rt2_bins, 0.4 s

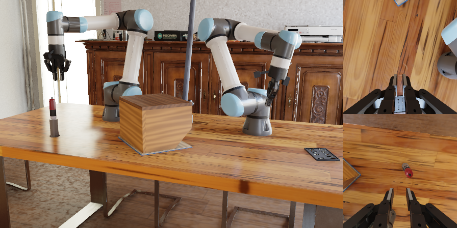R 480 -482 302, 0 0 -100, 11 -99 0, 27. L 340 491 221, 4 -21 -98, -97 -24 1, 10. Camera 1868 602 491, -92 -33 -22, -34 94 0

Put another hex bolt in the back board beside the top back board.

0 128 128 128 128 128 128 174 130 199 106 94 118 140 225
